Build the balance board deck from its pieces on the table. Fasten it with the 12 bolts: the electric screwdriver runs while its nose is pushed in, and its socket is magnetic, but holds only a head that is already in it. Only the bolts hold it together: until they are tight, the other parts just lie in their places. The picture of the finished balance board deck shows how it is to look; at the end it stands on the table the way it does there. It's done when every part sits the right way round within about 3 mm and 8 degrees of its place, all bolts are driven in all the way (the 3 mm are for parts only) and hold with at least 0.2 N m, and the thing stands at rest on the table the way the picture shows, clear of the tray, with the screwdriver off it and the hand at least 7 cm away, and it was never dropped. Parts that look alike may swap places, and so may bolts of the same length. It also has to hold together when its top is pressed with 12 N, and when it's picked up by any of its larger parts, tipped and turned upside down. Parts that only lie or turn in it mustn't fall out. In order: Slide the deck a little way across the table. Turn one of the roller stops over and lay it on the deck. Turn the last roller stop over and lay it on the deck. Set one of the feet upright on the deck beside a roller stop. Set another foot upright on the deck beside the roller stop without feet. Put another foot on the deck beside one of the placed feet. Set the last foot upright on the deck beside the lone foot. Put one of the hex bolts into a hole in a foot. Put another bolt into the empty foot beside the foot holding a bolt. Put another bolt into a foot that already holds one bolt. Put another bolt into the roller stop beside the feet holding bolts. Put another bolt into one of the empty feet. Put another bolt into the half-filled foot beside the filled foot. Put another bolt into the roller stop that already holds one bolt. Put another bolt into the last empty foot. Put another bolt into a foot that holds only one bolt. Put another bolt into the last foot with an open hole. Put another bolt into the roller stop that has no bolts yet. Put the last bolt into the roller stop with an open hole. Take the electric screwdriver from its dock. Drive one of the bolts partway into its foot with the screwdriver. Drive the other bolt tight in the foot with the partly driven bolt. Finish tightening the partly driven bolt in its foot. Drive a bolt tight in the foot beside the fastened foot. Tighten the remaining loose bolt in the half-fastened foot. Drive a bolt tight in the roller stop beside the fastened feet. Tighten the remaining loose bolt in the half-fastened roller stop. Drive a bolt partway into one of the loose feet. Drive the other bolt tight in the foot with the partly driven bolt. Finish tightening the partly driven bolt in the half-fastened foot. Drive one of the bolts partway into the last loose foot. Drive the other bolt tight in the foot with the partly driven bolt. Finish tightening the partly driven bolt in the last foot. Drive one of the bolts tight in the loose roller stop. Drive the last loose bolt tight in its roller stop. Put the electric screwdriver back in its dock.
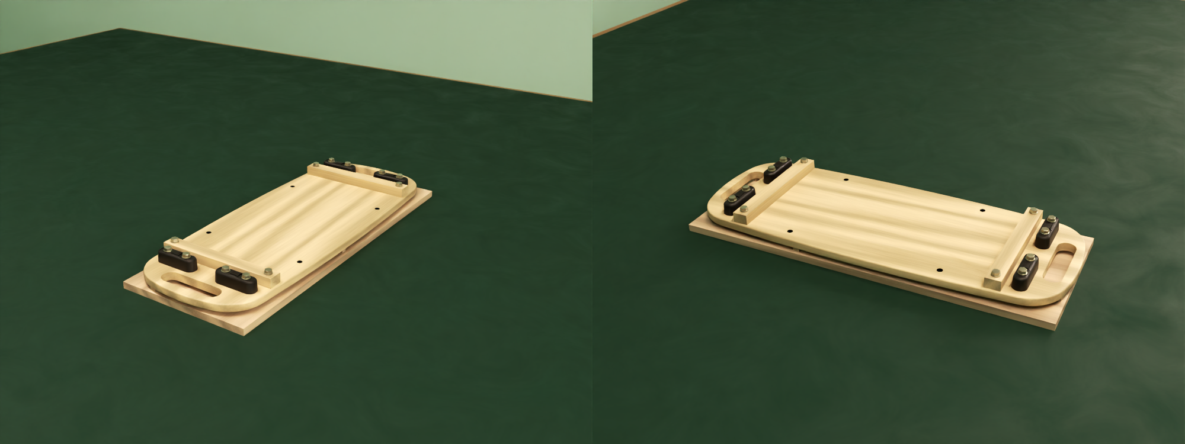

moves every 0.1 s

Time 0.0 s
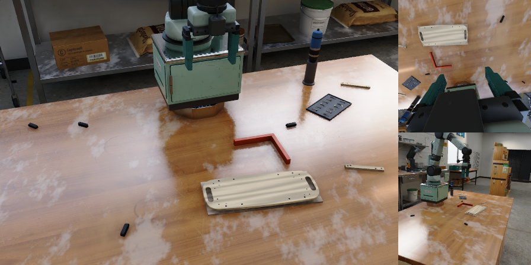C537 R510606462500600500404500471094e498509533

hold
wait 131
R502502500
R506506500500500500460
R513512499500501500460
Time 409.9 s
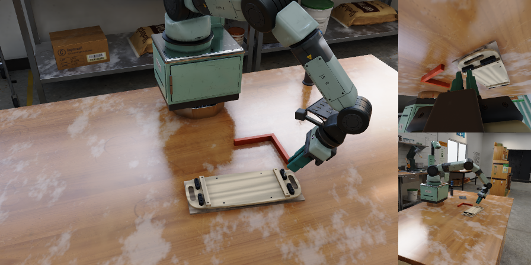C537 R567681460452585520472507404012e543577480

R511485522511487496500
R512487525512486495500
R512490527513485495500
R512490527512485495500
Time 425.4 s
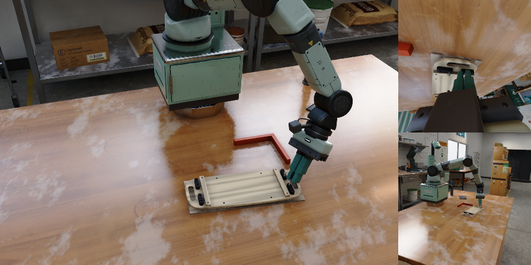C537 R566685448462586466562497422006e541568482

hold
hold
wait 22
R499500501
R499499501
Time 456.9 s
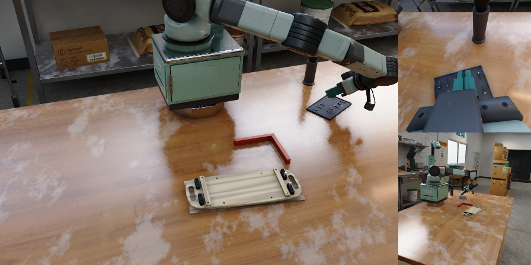C537 R618683559456569557580501561006e573607508

R483484471491513494500
R481486467489514493500
R481487468489515494500
R482490468488515495500
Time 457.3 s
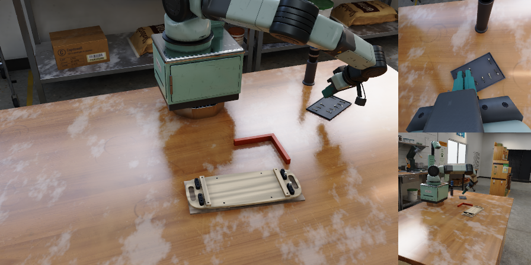C537 R611677547473580553590501544006e560589491

R482491467488515495500
R482490467488514496500
R482490468488514497500
R483491467487515497500
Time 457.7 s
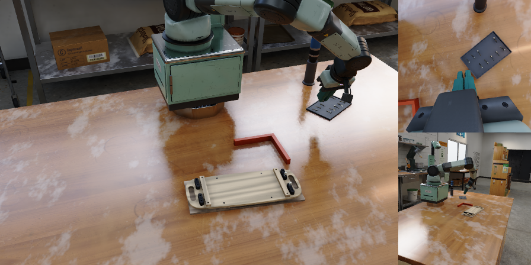C537 R605673536487589544596501527006e549573485

R483493466487515497500
R482494467487514498500
R481495467487514500500
R482496468487515500500
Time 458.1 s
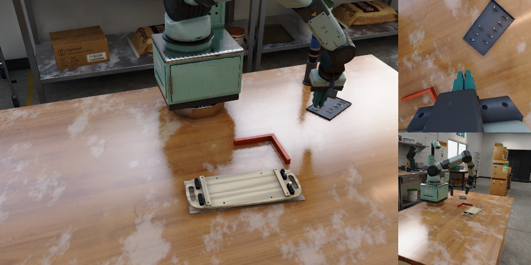C537 R597671522498596529600500506006e541557488

R483497468487515501500
R483498469486515501500
R483499469486515502500
R483500468487514503500
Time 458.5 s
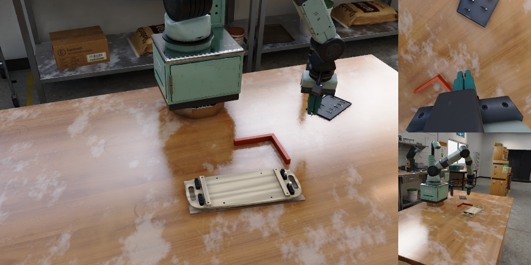C537 R589670507501600508598500481006e541546496

R483501466487514504500
R482502466487515504500
R480503467488515504500e509495514
R480505467488515505500
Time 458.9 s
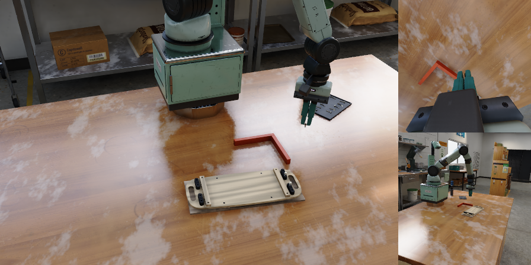C537 R583670495496600492593501463006e544541503

R480506466488515506500
R482506468488514507500
R482507467488515508500
R483508468489515508500
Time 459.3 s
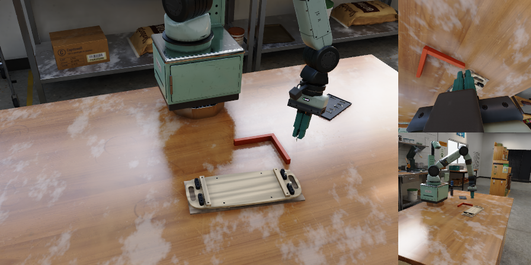C537 R574673480482596477581501442006e550544506

R483509469490514508500
R484511471490513508500
R486512474491512508500
R488513479493510507500
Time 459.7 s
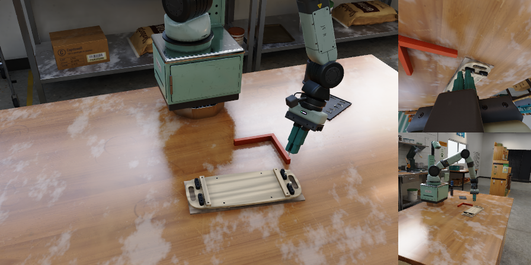C537 R567678468467589469569501427006e556552505

R490512483495508505500
R494510489
R497508494499502501500
R498505498
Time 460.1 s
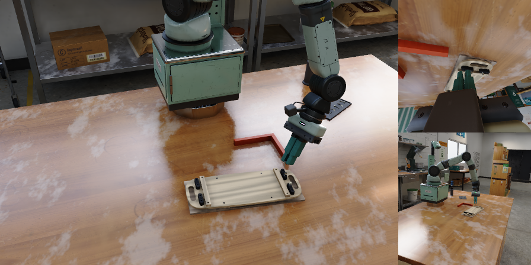C537 R564682463460586468563500422006e558558503

hold
hold
R500500500
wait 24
R500503499499501500500
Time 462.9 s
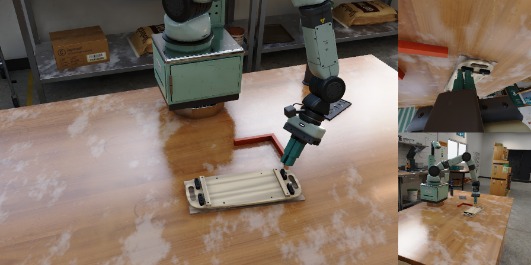C537 R564683463460586468563500422006e558558502

R499506499
hold
hold
R501500500
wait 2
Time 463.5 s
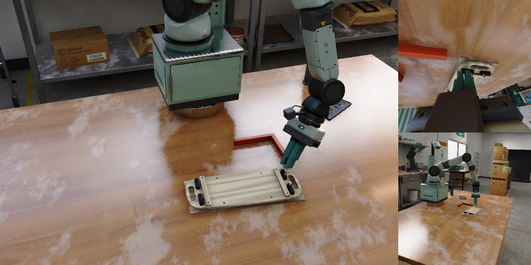C537 R564684463460586468562500422006e559560502

hold
R500501500
R500502500
R500502500
R500502500
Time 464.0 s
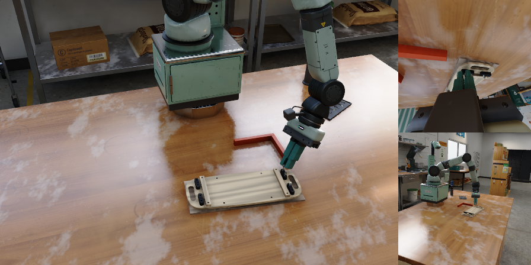C537 R564685463460586468562500422006e559560502

R500502500
R500502500
R500502500
R500502500
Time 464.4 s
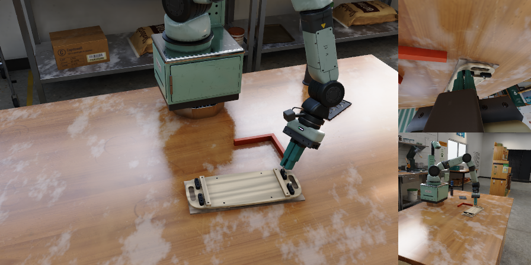C537 R564686463460586468562500422006e560561502

R500502500
R500502500
R499502500
R499502500
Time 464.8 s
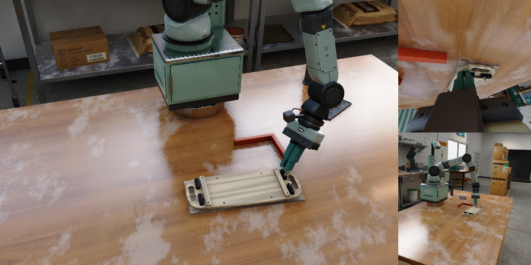C537 R564686462460586468562500422006e560562502

R500502500
R501503500
hold
R500502500
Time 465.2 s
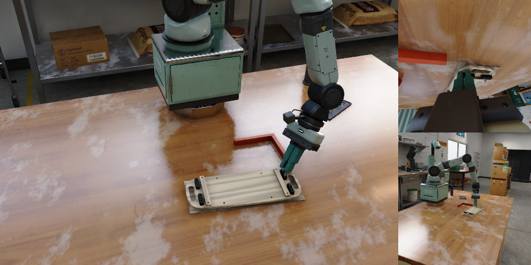C537 R564687462460586468562500422006e560563502

hold
hold
hold
hold
hold
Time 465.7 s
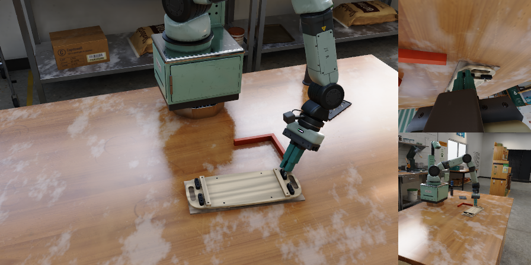C537 R564687462459585467562500422006e560563502

hold
hold
hold
hold
hold
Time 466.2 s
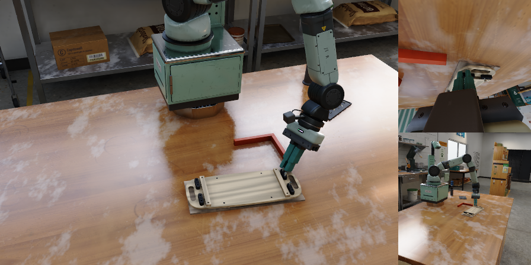C537 R564687462459585467562500422006e560563502

Re503501503
hold
hold
hold
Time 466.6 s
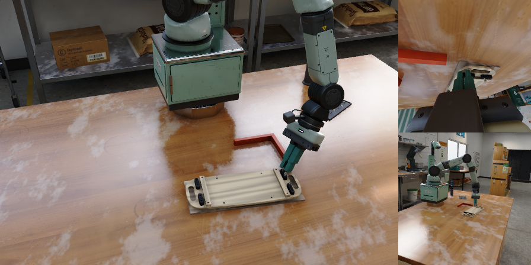C537 R564687462459585467562500422006e561563503

hold
hold
hold
hold
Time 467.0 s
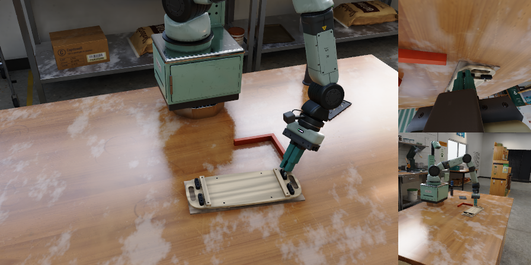C537 R564687462459585467562500422006e561563503

hold
hold
hold
hold
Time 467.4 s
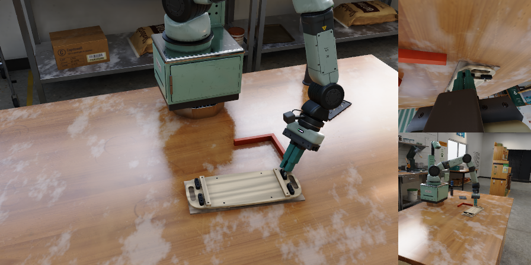C537 R564687462459585467562500422006e561563503

hold
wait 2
R500502501
R500502502
R501502503
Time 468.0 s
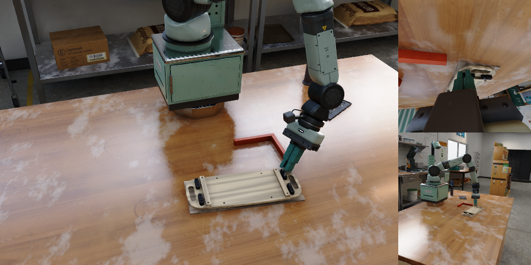C537 R564687463459585467562500422006e561563503

hold
hold
hold
hold
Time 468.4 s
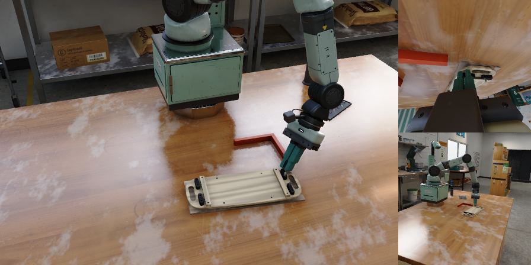C537 R564687463459585467562500422006e562563503

hold
R499502501
R498502500
hold
